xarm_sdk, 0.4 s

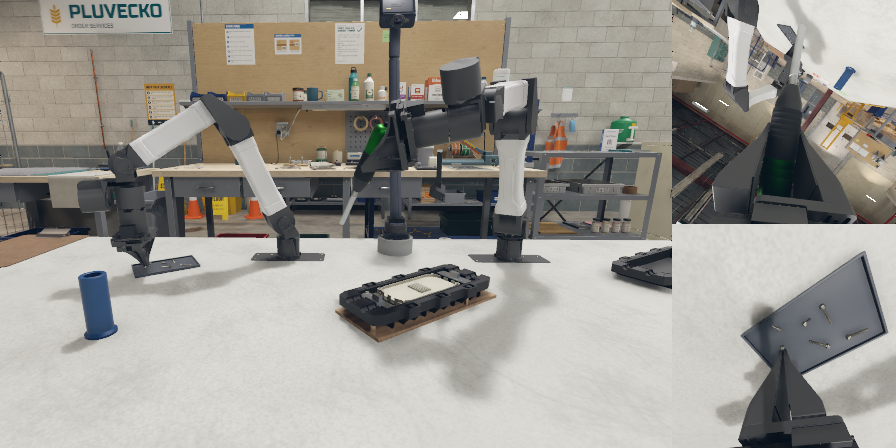R 174 -637 21, 0 1 -100, -22 98 1, 2. L 338 -101 271, -24 -96 -18, 92 -16 -35, 35. Camera 1019 -143 312, -97 -3 -22, -3 100 0
right.set_servo_cartesian([174.4, -636.8, 21.1, 179.1, -0.1, -167.5])
right.set_gripper_position(21)
left.set_servo_cartesian([338.2, -100.9, 271.4, -116.8, 66.6, 141.3])
left.set_gripper_position(399)

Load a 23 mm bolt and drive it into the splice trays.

right.set_servo_cartesian([198.6, -610.1, 45.8, 178.1, 3.8, -176.0])
right.set_gripper_position(4)
left.set_servo_cartesian([338.2, -101.1, 271.4, -116.9, 66.5, 141.1])
left.set_gripper_position(286)
